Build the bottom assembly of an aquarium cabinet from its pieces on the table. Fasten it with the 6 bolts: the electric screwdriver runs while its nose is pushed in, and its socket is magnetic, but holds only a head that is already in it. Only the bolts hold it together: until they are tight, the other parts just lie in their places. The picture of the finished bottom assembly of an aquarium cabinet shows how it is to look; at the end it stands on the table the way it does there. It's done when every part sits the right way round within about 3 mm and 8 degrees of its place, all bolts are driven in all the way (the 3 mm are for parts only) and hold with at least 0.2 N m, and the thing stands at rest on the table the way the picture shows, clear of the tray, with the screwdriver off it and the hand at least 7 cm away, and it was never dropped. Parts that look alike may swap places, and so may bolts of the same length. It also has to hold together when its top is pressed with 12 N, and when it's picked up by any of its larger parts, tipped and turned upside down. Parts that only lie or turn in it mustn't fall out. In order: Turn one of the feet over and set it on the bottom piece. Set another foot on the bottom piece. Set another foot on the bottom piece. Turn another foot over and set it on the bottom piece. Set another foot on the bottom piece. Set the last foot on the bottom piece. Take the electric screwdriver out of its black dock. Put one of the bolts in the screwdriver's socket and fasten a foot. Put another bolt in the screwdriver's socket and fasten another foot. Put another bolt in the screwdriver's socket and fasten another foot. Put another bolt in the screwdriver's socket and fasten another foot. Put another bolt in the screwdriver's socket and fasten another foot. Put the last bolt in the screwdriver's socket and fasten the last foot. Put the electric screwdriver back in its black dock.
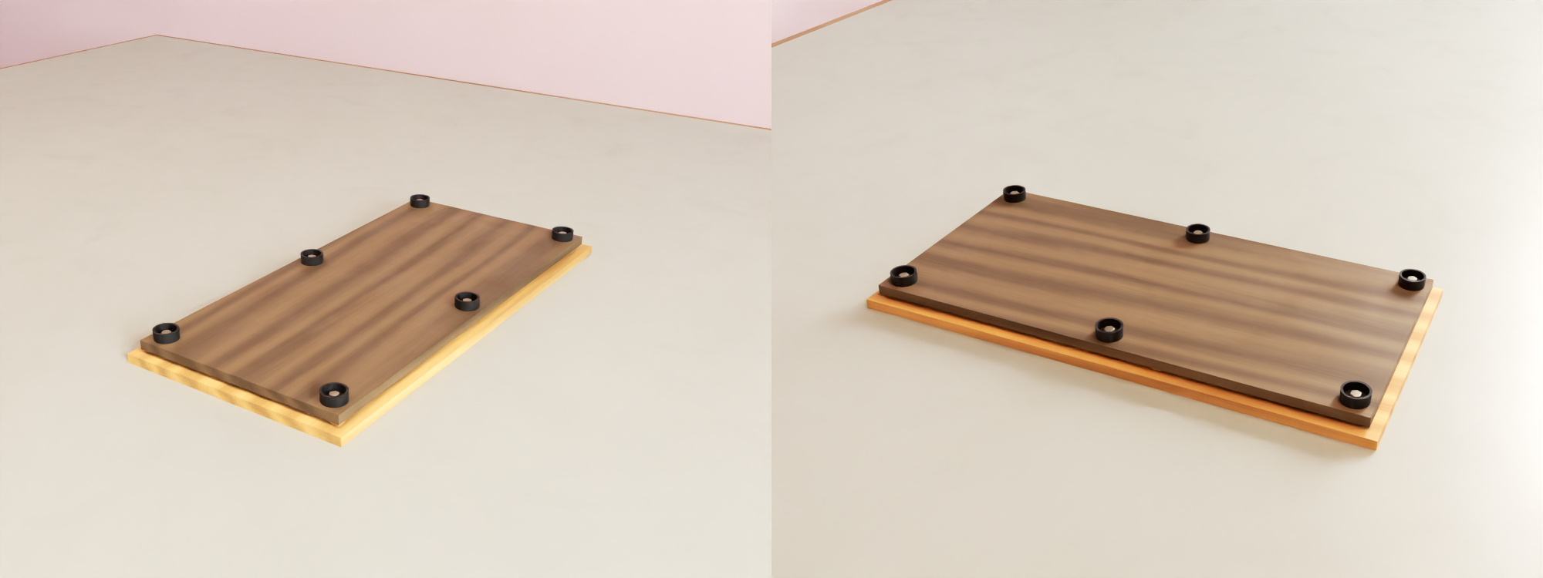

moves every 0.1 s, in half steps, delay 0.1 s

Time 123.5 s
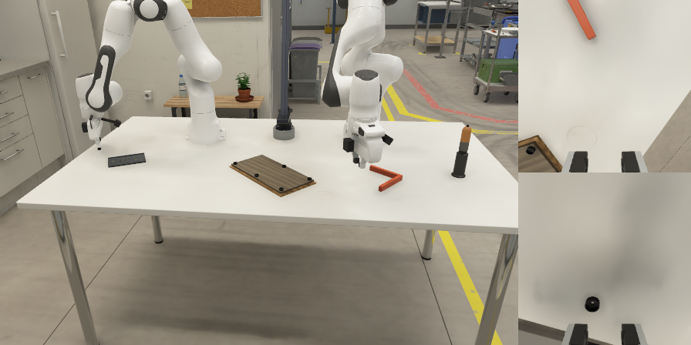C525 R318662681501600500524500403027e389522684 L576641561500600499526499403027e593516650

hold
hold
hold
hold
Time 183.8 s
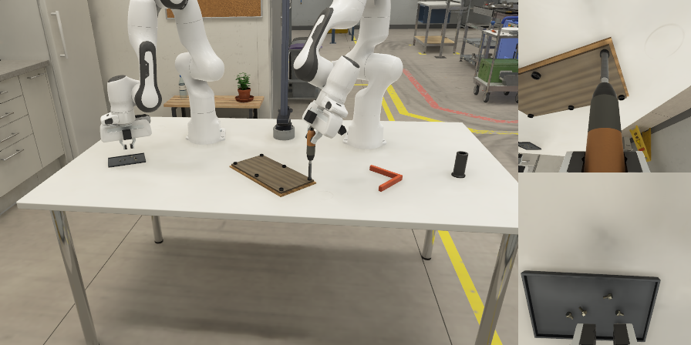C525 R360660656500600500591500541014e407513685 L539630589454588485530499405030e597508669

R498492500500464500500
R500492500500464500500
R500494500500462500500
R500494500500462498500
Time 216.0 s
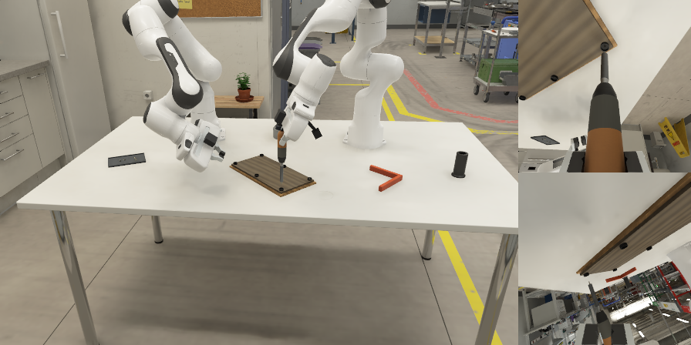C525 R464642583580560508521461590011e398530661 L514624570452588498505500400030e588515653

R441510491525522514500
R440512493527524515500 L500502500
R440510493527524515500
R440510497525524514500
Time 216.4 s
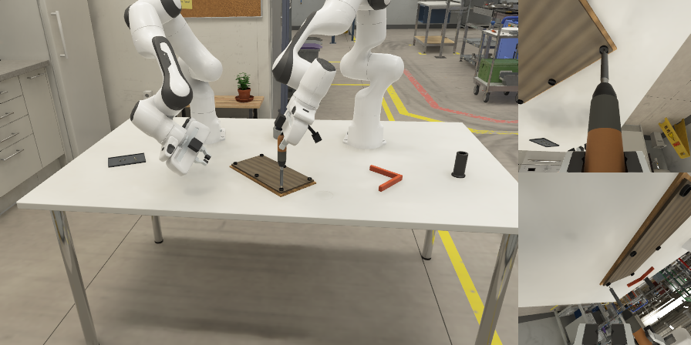C525 R451644581575566507540447575011e400528662 L514626570452588498505500400030e587516652

R441510499525526514500
R439510501523526514500
R442510505523526514500
R440510507523526514500
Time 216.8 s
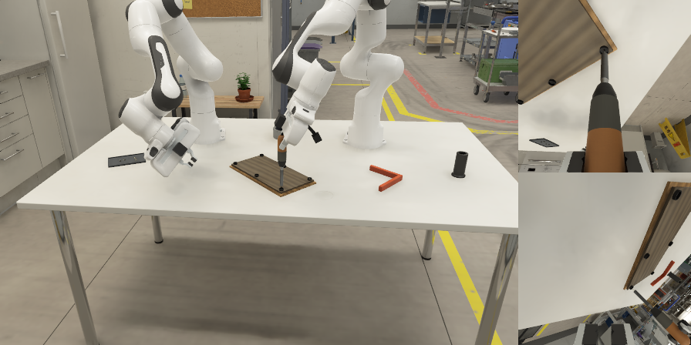C525 R438646581569572506558440555011e402526663 L514627570452588498505500400030e587516652

R439510509523526514500
R437510512523528514500
R439510513523528514500
R442508515521528514500
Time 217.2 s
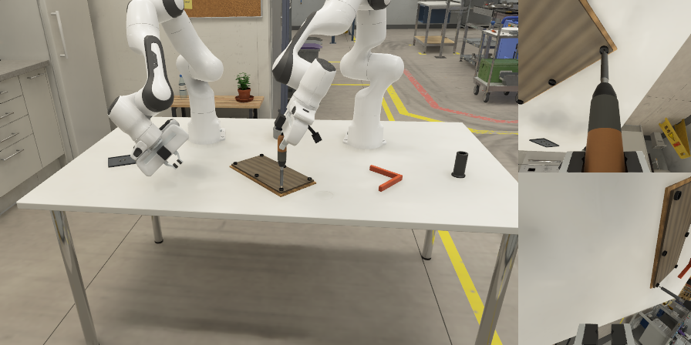C525 R425648583563578505573439530011e403525664 L514627570452588498505500400030e587516652

R442508519519528515500
R443510521519530515500
R445510522519530515500
R445510522519530513500
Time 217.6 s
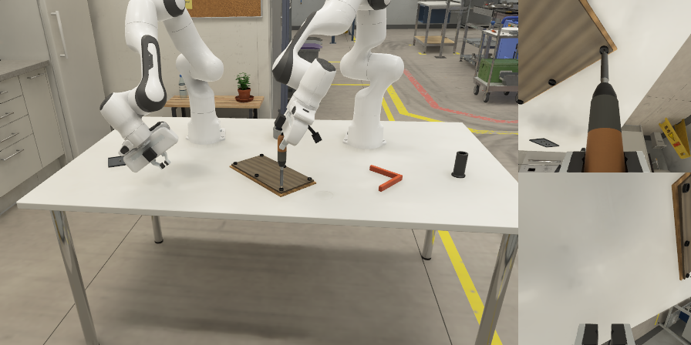C525 R411650588555584504584445500011e404523667 L514627570452588498505500400030e587516652

R448510524519530513500
R446510528519532513500
R449510530517532513500
R451510532517532513500
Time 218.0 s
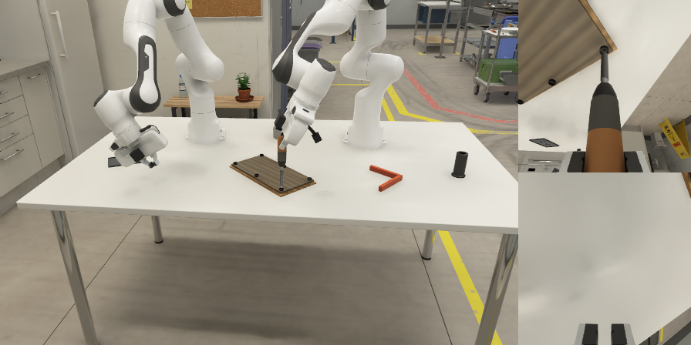C525 R401652593549587503585453476011e404522668 L514627570452588498505500400030e587516652

R456510535515532514500
R454510535515532514500
R454510539514532512500
R459512540512534512500
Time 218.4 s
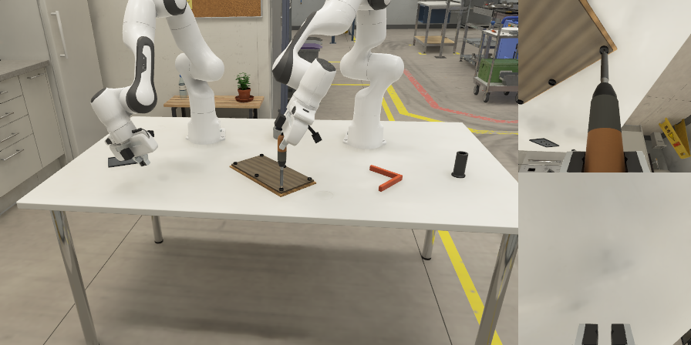C525 R391655600541591503580465451011e405520670 L514627570452588498505500400030e587516652

R461510542510534512500
R463510543510534512500
R466510545510534512500
R470510546510534512500
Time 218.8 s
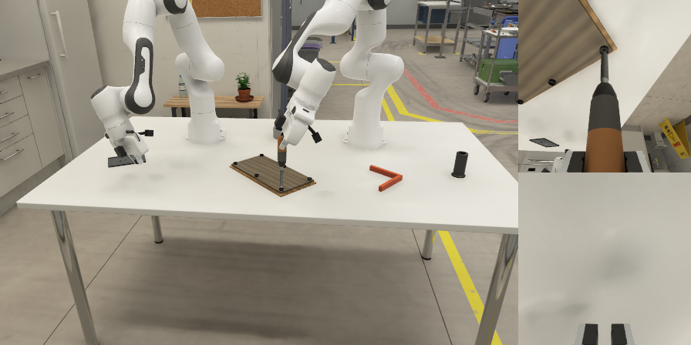C525 R383657609533594500567476430011e406519672 L514627570452588498505500400030e587516652

R470508548510534512500
R473508550508536513500
R475508549508536513500
R475508549508536511500
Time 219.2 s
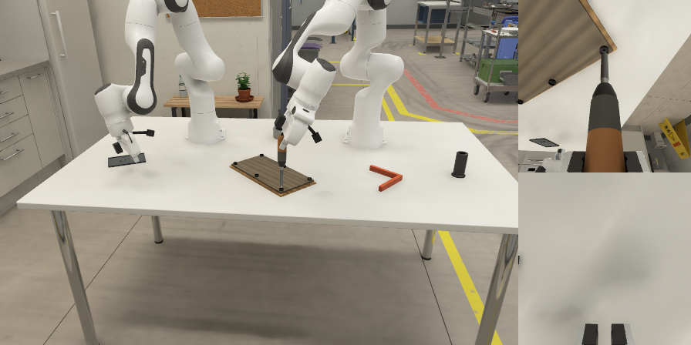C525 R377658620525597499547487413011e407517675 L514627570452588498505500400030e587516652

R475510551506536511500
R479510551506536511500
R479508551506536511500
R479508551506536511500
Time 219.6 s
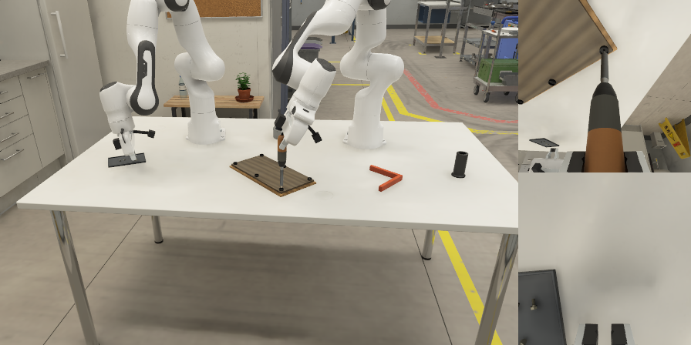C525 R372660630517599498522494403011e408516677 L514627570452588498505500400030e587516652

R479508553506536511500
R484510554504534511500
R483510552504534511500
R485510550504534511500
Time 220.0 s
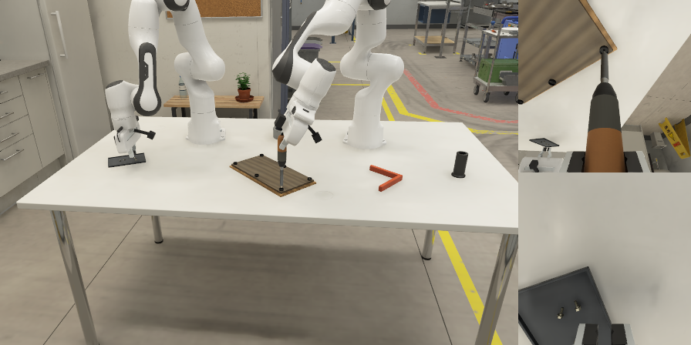C525 R367662643507600498493499400011e408515679 L514627570452588498505500400030e587516652

R486508545504532509500
R489508541504528509500
R491506530503520507500
R495504519503512504500
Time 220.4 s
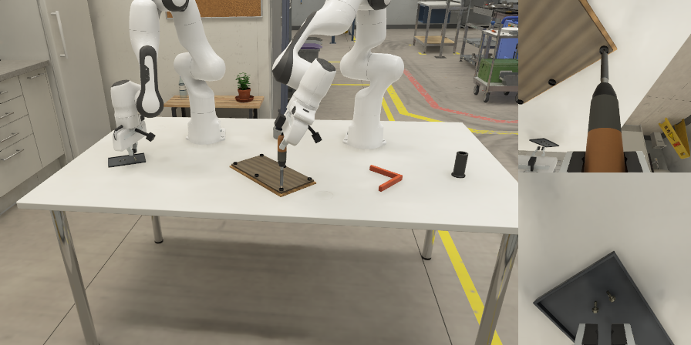C525 R365664651501600499474500404011e407515679 L514627570452588498505500400030e587516652

R497502507
hold
hold
hold
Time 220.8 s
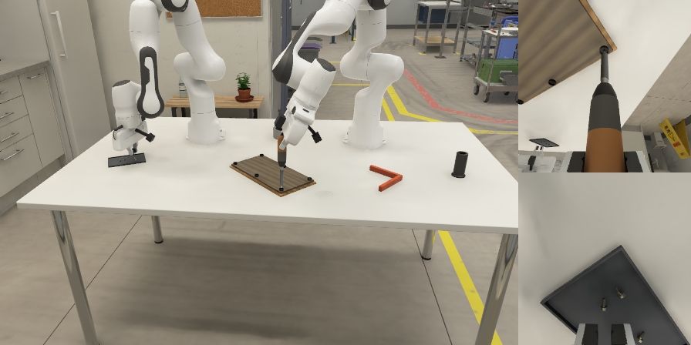C525 R364664652500600500470500404011e407515679 L514627570452588498505500400030e587516652

hold
hold
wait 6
R500506502 L500500502
R498516502 L500502502
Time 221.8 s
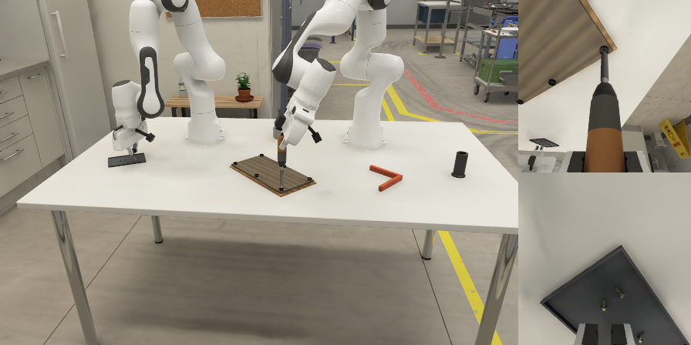C525 R364664652500600500471500404011e407515678 L514627570452588498505500400030e587516652

R500524502 L500504500
R500522498 L500506500
R500518500 L500504500
R500510500 L500502500
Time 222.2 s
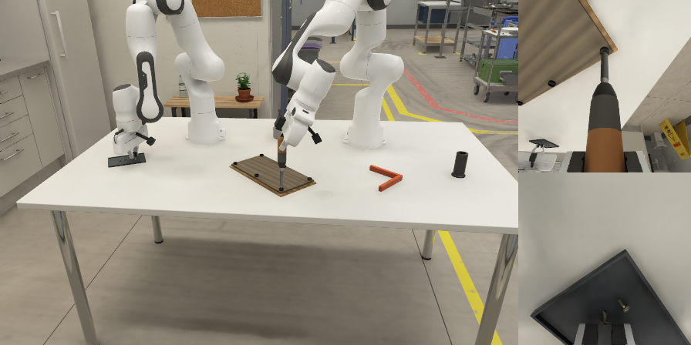C525 R364668653500600500470500404011e403518676 L514628570452588498505500400030e587517651

R500506500 L502502500
hold
L500500500
hold
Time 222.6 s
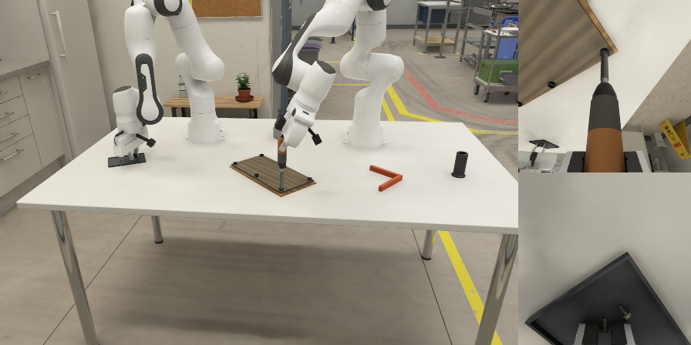C525 R364670653500600500471500404011e401519675 L514628570452588498505500400030e587517651

R500500500500500500503
hold
R500500500500500500497 L500500500
hold
hold
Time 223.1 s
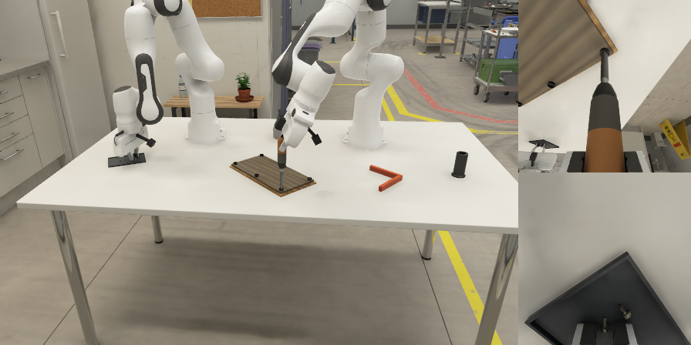C525 R364670653500600500471500404014e401519675 L514629570452588498505500400030e587517651

L500500500
R500500500500500500497
hold
hold
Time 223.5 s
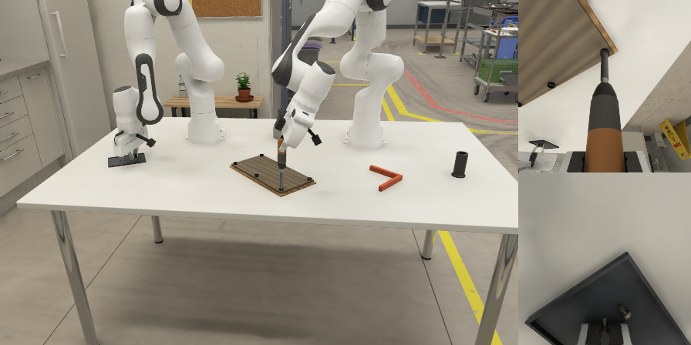C525 R364670653500600500471500404006e401519675 L514629570452588498505500400030e587517651

hold
L500500500
hold
L500502500
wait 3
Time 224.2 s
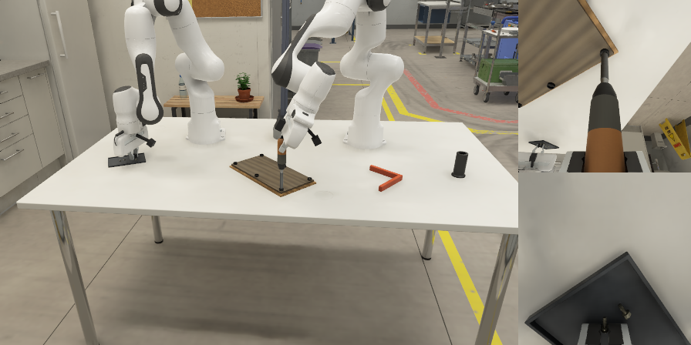C525 R364670653500600500471500404006e401519675 L513629570452588498505500400030e587517650

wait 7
R500498500
R500492500 L502498500
R498486502
R494486511 L502500500
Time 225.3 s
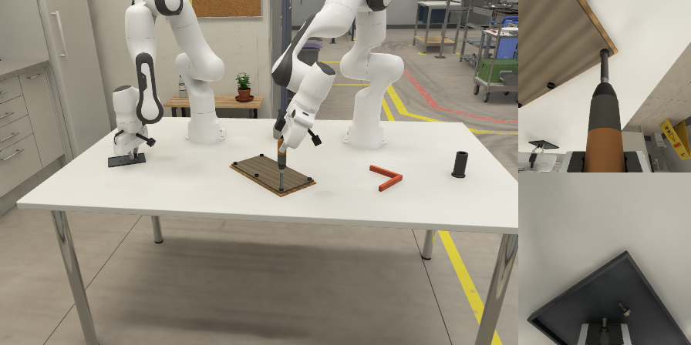C525 R364669653500600500470500404006e402519675 L514629570452588498505500400030e587517650

R492492522 L502502500
R494504521 L502502500
R496510511 L502502502
R498510502 L500500502
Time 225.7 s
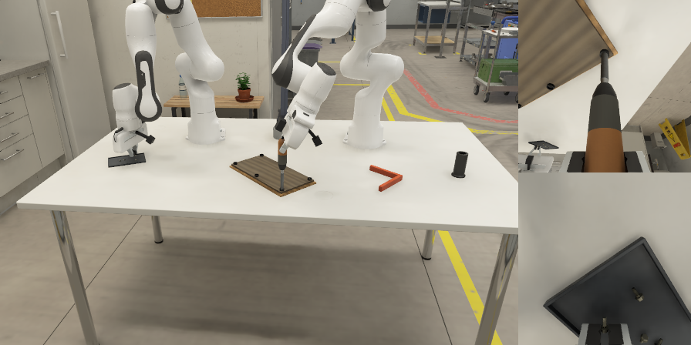C525 R363668656500600500471500404006e402518678 L514630570452588498505500400030e587517650

R500506500 L498500502
R500504500 L496500501
R500504500 L496500499
hold
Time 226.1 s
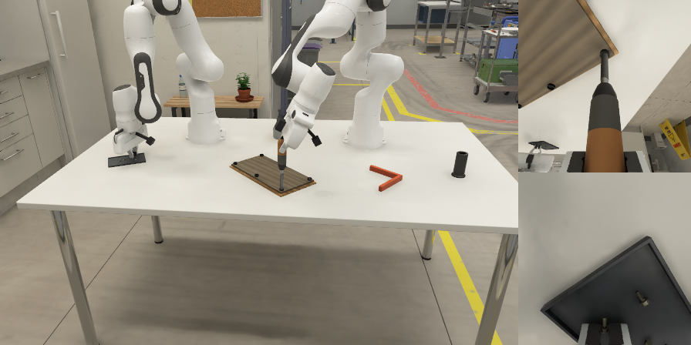C525 R363669656500600500471500404006e400519677 L513630570453588498505500400030e587517650

R500502500 L501500496
hold
R500502500 L504500497
L502500500498500500500
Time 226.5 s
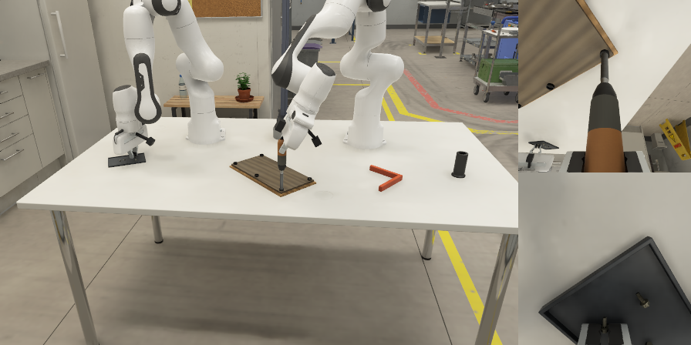C525 R363670656500600500471500404006e400519677 L514630570452588498505500400030e586518650

L502500502
L500500502
hold
hold
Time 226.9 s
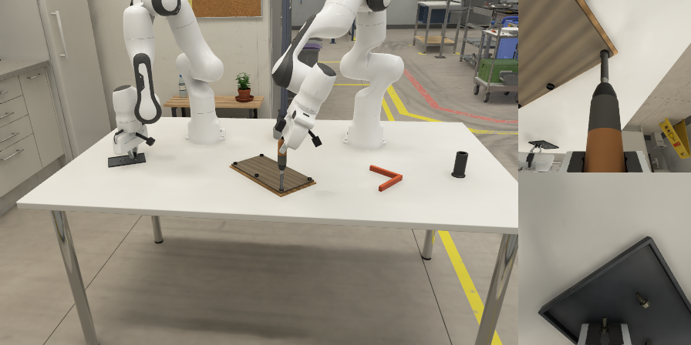C525 R363670656500600500471500404006e400519677 L514630570452588498505500400030e587518650

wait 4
R500500500500500500505
hold
hold
R500490500
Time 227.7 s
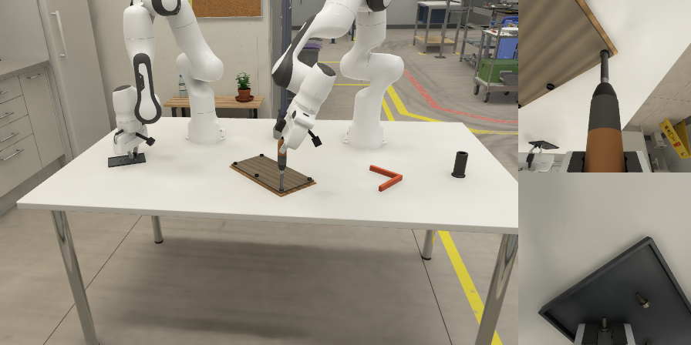C525 R363670656500600500471500404011e400519677 L514630570452588498505500400030e587518650

R500478500500500498503
R506474497496500491500
R514480497494500481500
R517484495494500477500
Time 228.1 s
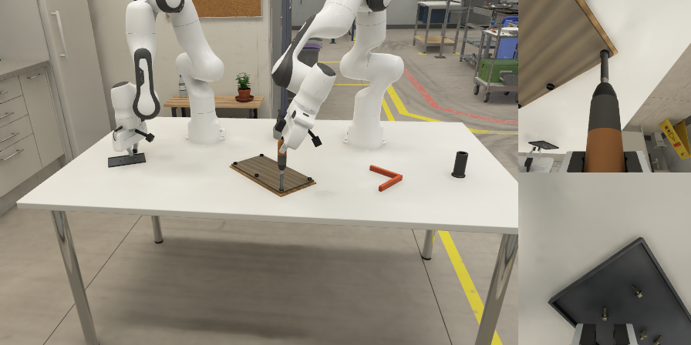C525 R364666656505600498470500404014e403516679 L514630570452588498505500400030e587518650

R515488493494498479500
R511494496495498483500
R508496499496500489500
hold
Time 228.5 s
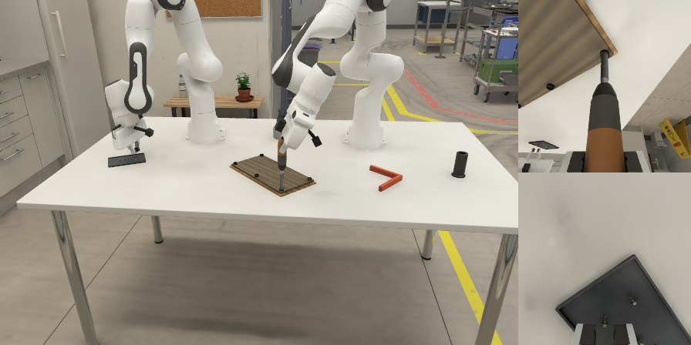C525 R367664655519598494471500404014e404514684 L514630570452588498505500400030e587518650

hold
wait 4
R500500500500500500495
R500506500
R500516500
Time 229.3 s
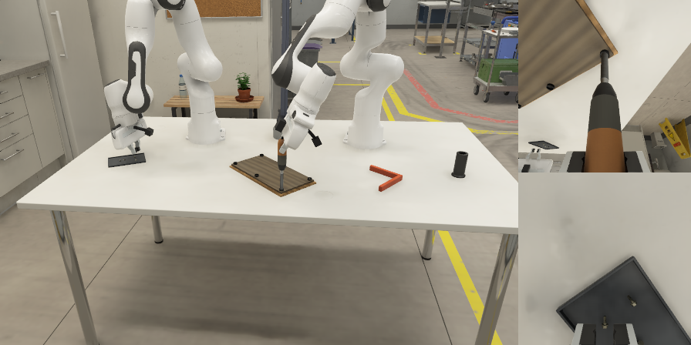C525 R367664655520598494471500404014e404514685 L514630570452588498505500400030e587518650

R500522500500498498500
R500522500
R500516500
R500510500
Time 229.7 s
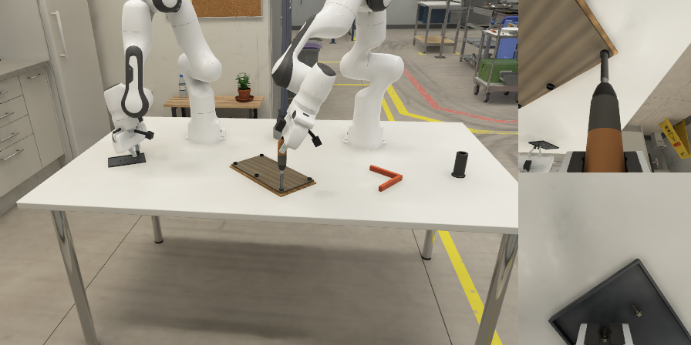C525 R367668655521598494472500404008e400517682 L514630570452588498505500400030e587518650

R500506498
R500506500
hold
R500502500
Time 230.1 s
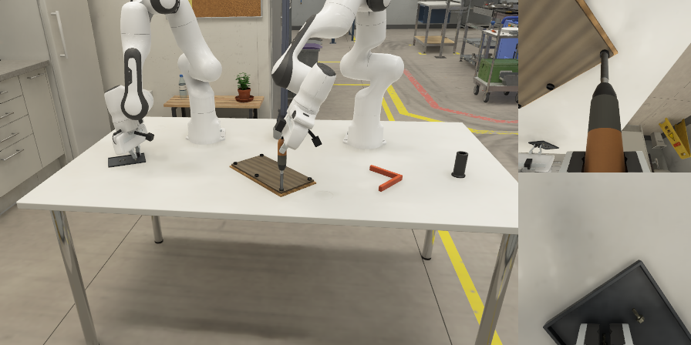C525 R367669655521598494472500404008e399518681 L514630570452588498505500400030e587518650

R500502500
hold
R500502500
hold
R500504500
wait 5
R500504500500500500492
hold
hold
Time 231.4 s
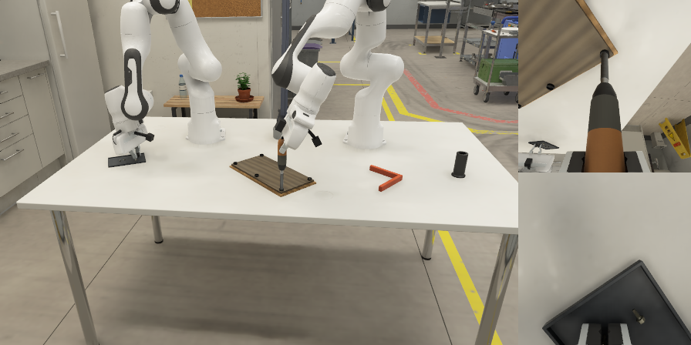C525 R367670655520598494472500404002e398518680 L514630570452588498505500400030e587518650

R500500500500500500504 L500498500
hold
hold
hold
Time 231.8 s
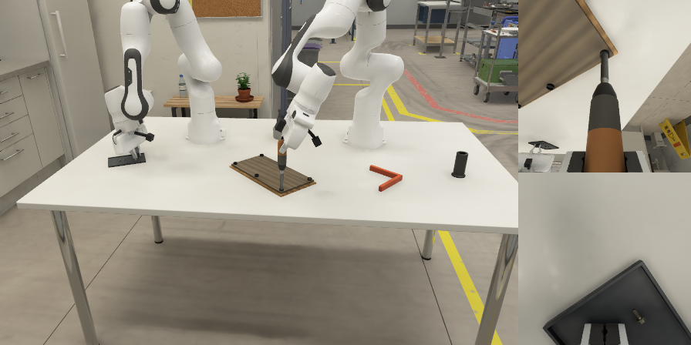C525 R367670655520598494472500404002e399518680 L514630570452588497505500400030e587518650

hold
R500500500500500500495
R500502498
hold
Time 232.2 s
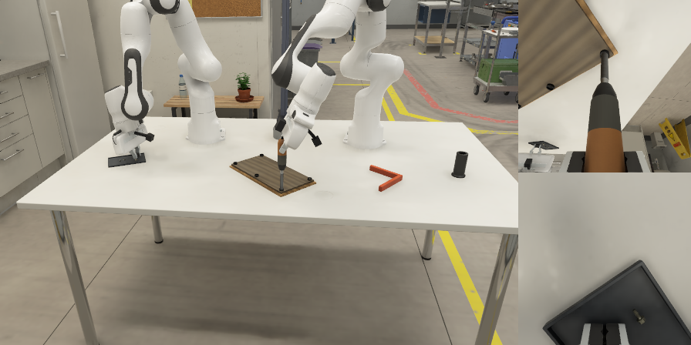C525 R367670655520598494472500404002e398518680 L514630570452588497505500400030e587518650

R500504500
hold
hold
hold
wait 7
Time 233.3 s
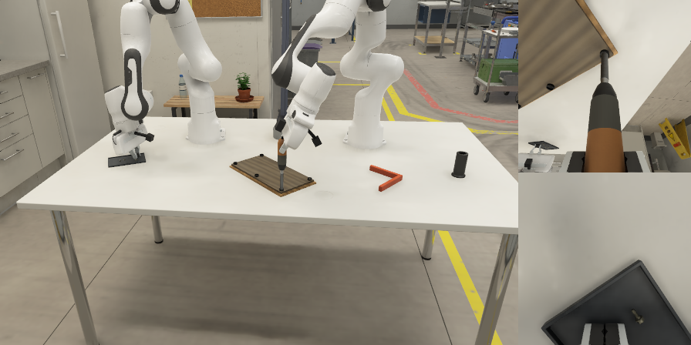C525 R367670655520598494472500404002e398518680 L514630570452588497505500400030e586518650

hold
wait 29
R500492500501500504500 L500500500
R498476500503500507500 L500502500
R496454499505498515500 L502504500
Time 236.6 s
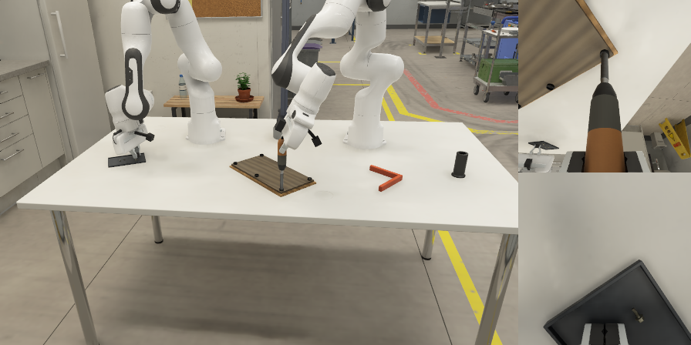C525 R367668655518598494472500404002e399518681 L514630570452588497505500400030e586518650

R498438498506498521500 L502506500
R499428494506496523500
R505442481503486518500 L500506500
R510462466500472510500 L500508500
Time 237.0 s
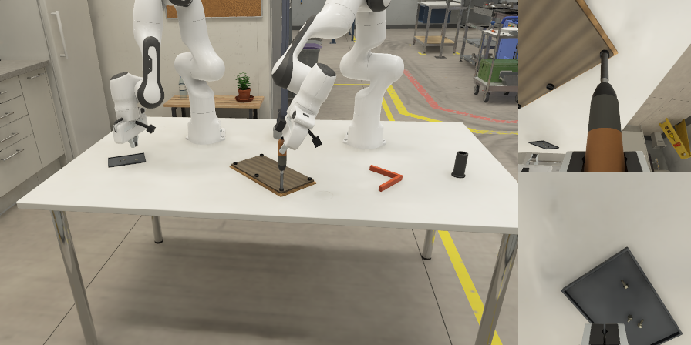C525 R366655654504600499474500403002e412511689 L514630570452588498505500400030e587518650

R514482457499462504500
R514490453498462500500
R514496453500462498500
R514498453500462498500
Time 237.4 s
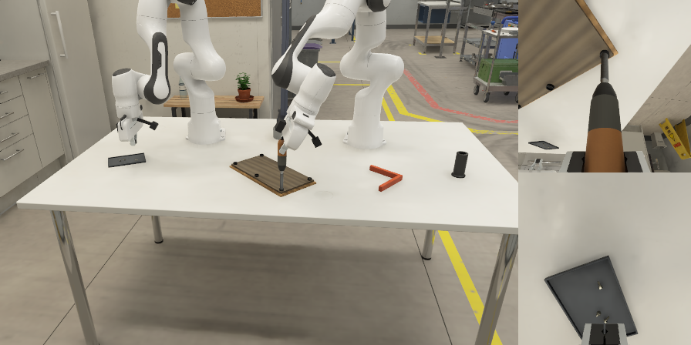C525 R369652645501600499501499400002e416509692 L514630570452588498505500400030e586518650

R514500455498462498500
R517498458498464498500
R519498458498464498500
R521498458498462498500
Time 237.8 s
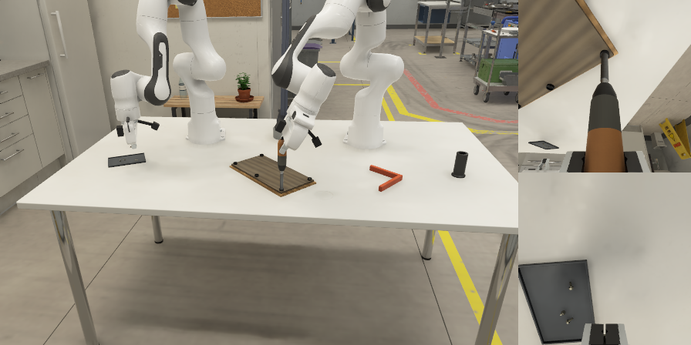C525 R372651635503600499528498404002e416510688 L514630570452588498505500400030e586518650

R523500461496462499500
R526498463496462501500
R528498464498462500500
R528496464498462498500
